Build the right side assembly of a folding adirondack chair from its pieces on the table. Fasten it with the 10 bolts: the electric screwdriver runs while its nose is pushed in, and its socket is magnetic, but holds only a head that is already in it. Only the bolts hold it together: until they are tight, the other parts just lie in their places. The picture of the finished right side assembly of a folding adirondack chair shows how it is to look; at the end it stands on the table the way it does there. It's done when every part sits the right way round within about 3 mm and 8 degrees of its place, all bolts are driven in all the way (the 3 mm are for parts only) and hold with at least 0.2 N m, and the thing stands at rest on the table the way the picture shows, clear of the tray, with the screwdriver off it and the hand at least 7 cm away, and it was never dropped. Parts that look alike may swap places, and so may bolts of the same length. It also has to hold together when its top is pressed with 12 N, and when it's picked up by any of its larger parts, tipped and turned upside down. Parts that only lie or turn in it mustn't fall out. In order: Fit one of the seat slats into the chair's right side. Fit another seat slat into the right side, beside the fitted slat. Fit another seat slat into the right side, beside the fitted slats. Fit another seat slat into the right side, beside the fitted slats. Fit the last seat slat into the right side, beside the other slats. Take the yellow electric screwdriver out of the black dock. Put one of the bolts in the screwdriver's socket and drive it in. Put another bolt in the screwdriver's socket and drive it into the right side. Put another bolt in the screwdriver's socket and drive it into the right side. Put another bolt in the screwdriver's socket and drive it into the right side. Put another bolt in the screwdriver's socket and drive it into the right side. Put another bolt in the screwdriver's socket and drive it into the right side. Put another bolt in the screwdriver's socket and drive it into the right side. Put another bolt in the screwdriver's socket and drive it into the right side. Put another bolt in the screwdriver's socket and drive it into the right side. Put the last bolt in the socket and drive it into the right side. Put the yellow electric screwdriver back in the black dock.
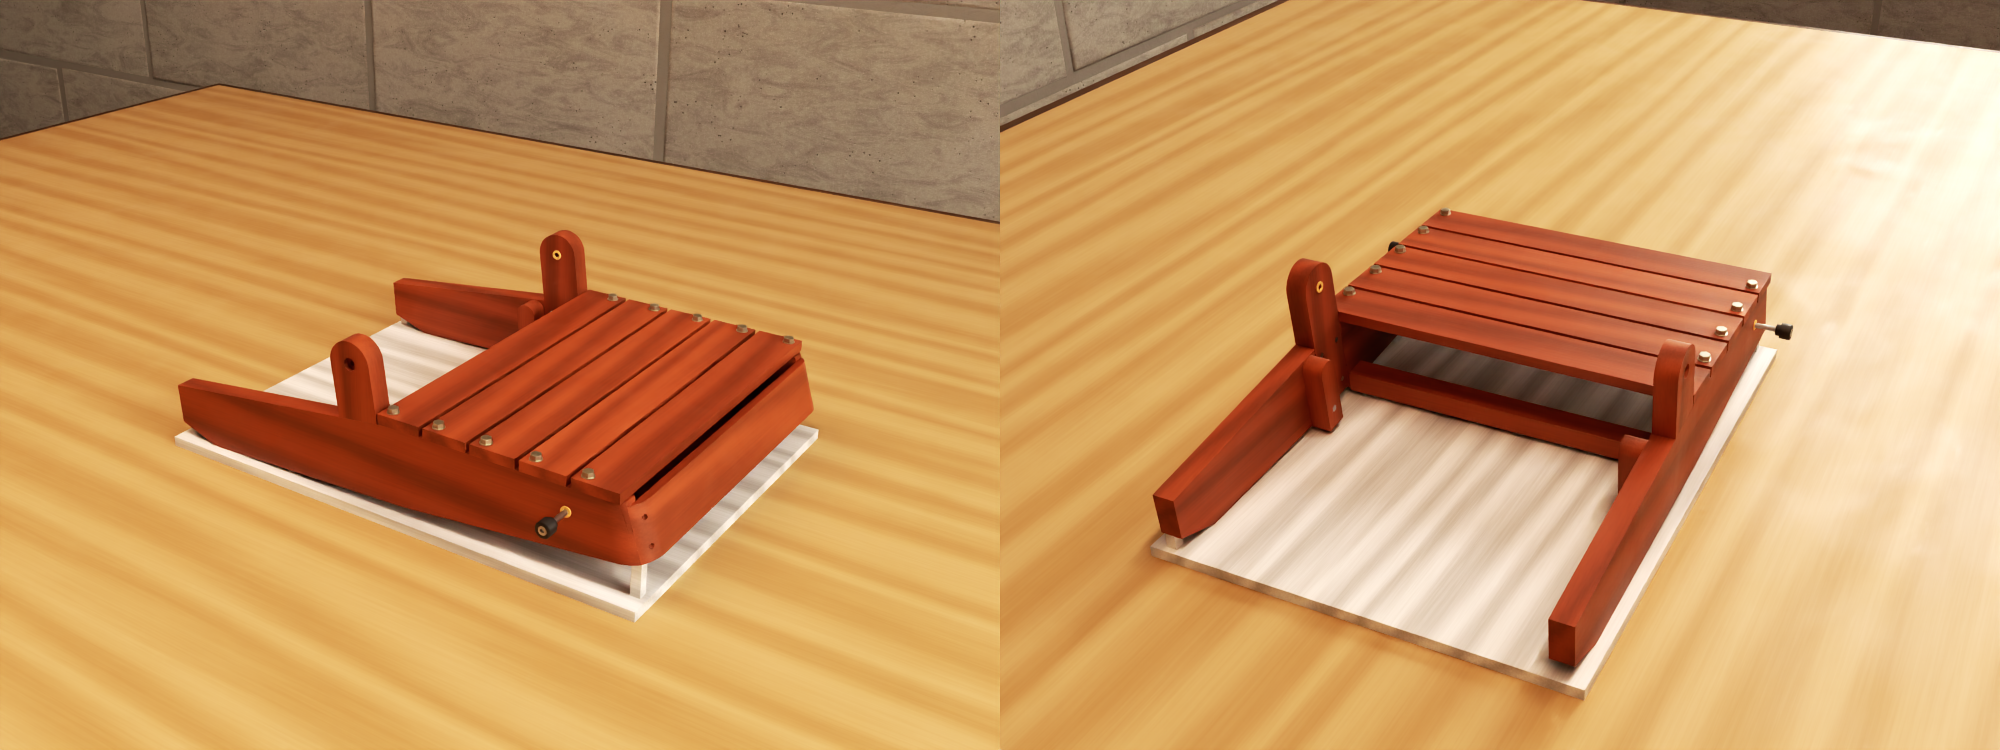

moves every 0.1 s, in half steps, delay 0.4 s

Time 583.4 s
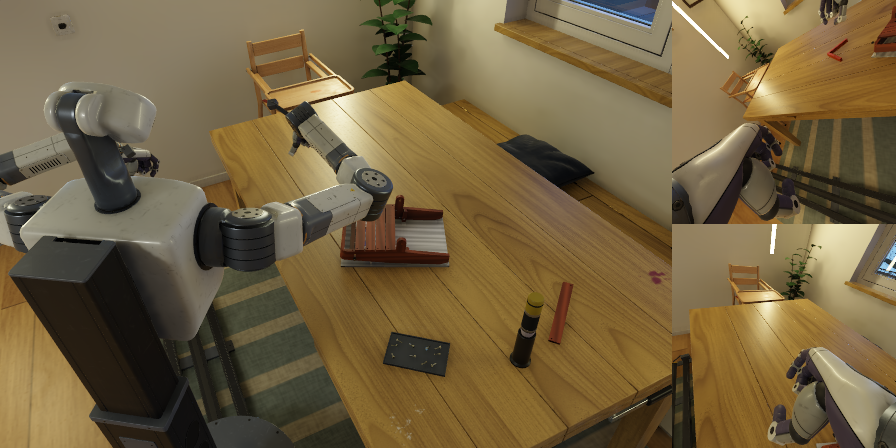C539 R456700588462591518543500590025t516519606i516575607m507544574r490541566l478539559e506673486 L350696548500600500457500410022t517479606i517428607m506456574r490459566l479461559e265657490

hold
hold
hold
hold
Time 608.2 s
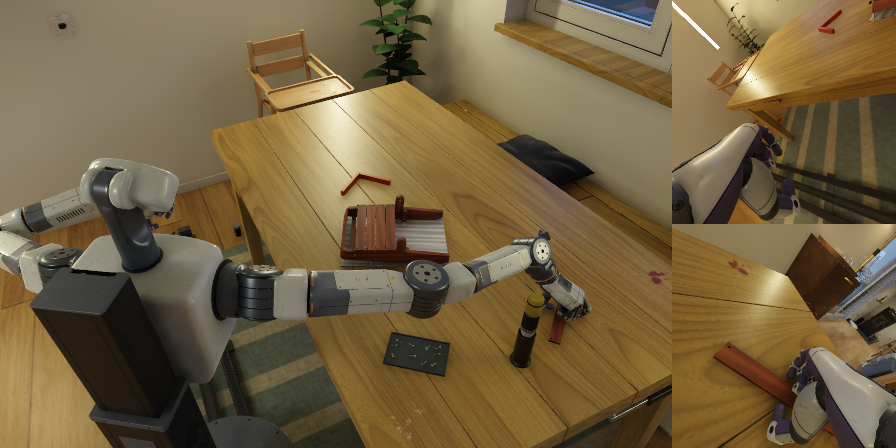C539 R627762466501600500589499454024t517519606i516574607m507544574r490541566l478539559e532701437 L350735548500600500456500410022t517479606i517428607m506456574r490459566l479461559e265695490

Rm500500497l500500498
Rt501506500i501496500m500500497r500500497l500500498
Rt501507499i501495499m500500497r500500497l500501498
Rt501508499i501494499m500500497l500501498
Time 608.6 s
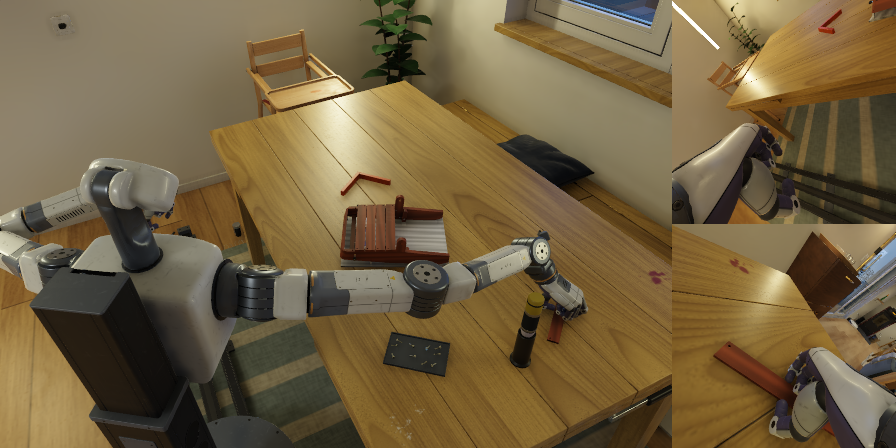C539 R626762466500600500589500454014t516526605i518566605m507544571r490541562l479539556e532702437 L350735548500600500456500410022t517479606i517428607m506456574r490459566l479461559e265695490

Rt501508498i501493498m500500497r500501497l500501498
Rm500500497l500501498
Rm500501498
Rm500501498r500501499l500501499
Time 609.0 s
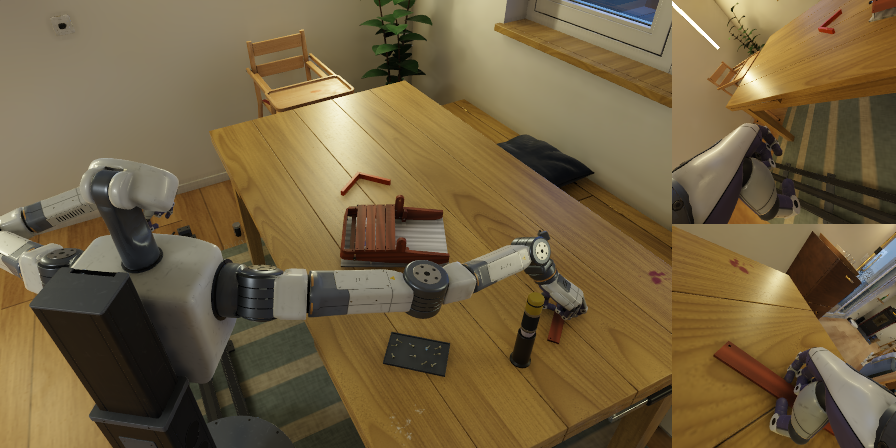C539 R626762466500600500589500454012t517527605i518566606m507544567r490540559l479540553e532702437 L350735548500600500456500410022t517479606i517428607m506456574r490459566l479461559e265695490

hold
R504508497r499501499
Rr499501499
hold
hold
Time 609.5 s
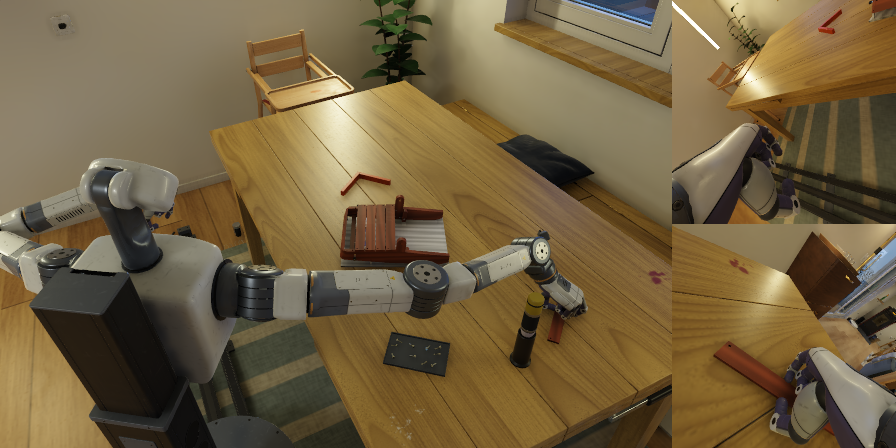C539 R626762466500600500589500454012t517528606i518566606m507545563r490542556l478542551e532701437 L350735548500600500456500410022t517479606i517428607m506456574r490459566l479461559e265695490

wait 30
R504506497
R504502497
R504492497
R504482497
R500468500
R498460502i501492497
R491458510500498500500t500509497i501491497
R483462519500494500500
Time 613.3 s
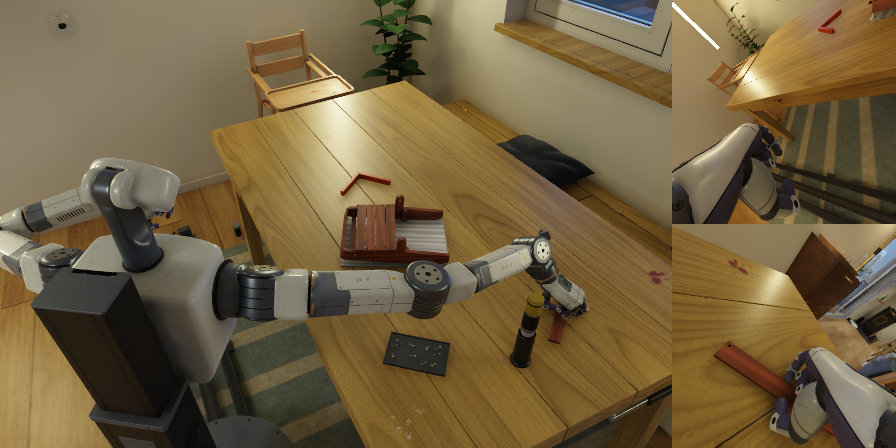C539 R627761466500600500589500454012t517528606i518565607m507545562r490543556l478542551e532701436 L351735548500600500456500410022t517479606i517428607m506456574r490459566l479461559e265695490

R470466536500488500500
R454466550500482500500
R436464566500476500500t501509496
R425464574500474500500
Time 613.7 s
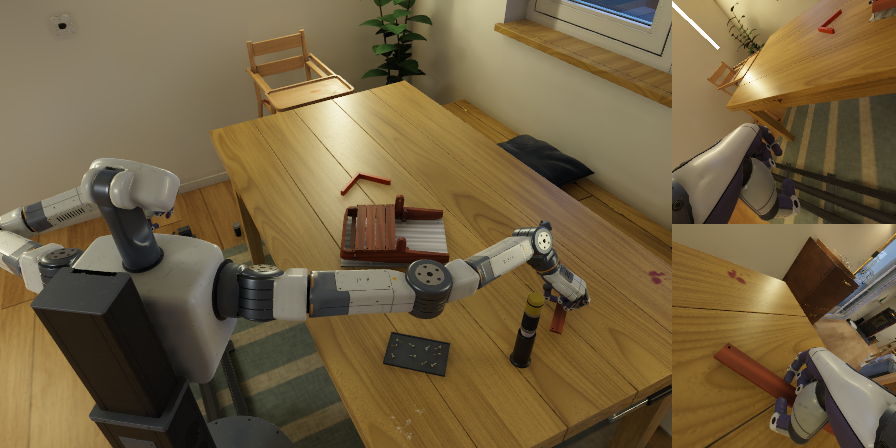C539 R626753467500600500589500455012t517528607i518565607m507545562r490543556l478542551e533698434 L350735549500600500456500410022t517479606i517428607m506456574r490459566l479461559e265695490

R420466576500472502500
R420468576500470502500
R418470577500468502500
R416472577500468502500
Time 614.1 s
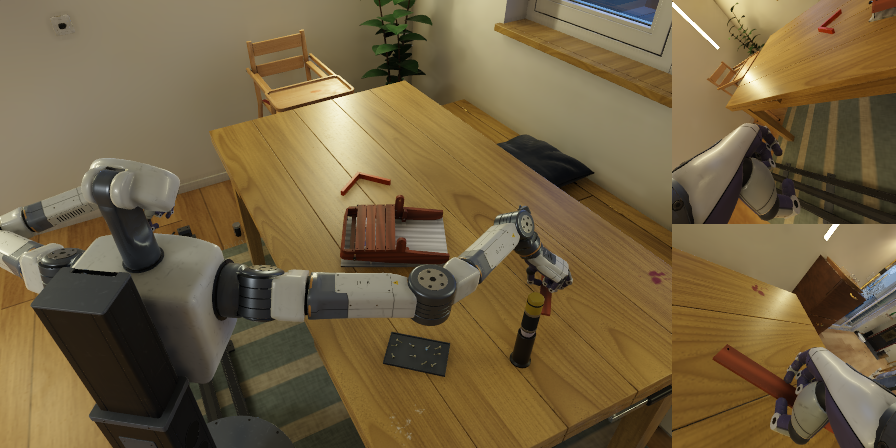C539 R616746477501600500594499467012t517528607i518565608m507545562r490543556l478542551e534695426 L350735548500600500456500410022t517479606i517428607m506456574r490459566l479461559e265695490

R413472576500468502500
R415472573500468502500
R413474574500468502500
R410476570500468502500e501500516
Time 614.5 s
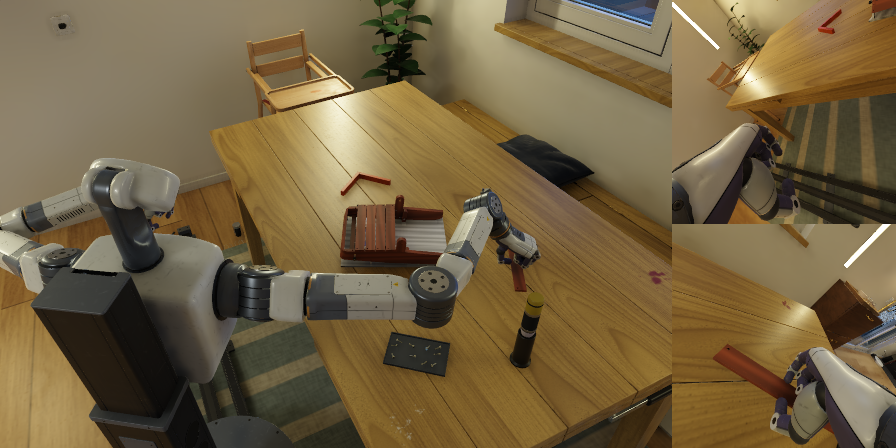C539 R599740493501600500599499487012t517528607i518565608m507545562r490543556l478542551e534692422 L350735548500600500456500410022t517479606i517428607m506456574r490459566l479461559e265695490

R408476566500468500500
R407474560500466500500
R407476560500466502500
R407474560500466502500
